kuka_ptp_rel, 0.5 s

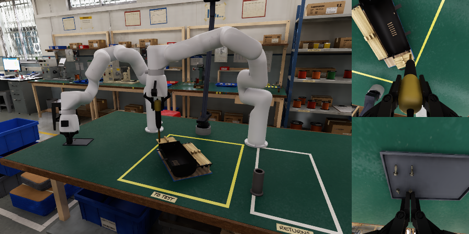R joints -26 28 -21 119 42 36 81, 447 -687 31, 24 9 -97, -35 94 0, 2. L joints 29 19 33 90 -11 74 -96, 366 -135 265, 0 0 -100, 34 -94 0, 35. Camera 1280 342 530, -88 -37 -30, -38 92 -2

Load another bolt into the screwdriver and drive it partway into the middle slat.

R: PTP_REL {A1 1.61, A2 -6.81, A3 -0.58, A4 4.92, A5 -4.67, A6 2.69, A7 -4.93}
R: GRIP(0.0)
L: PTP_REL {A1 -0.19, A2 0.09, A3 -0.08, A4 0.89, A5 -0.08, A6 -0.96, A7 -0.09}
L: GRIP(0.0)
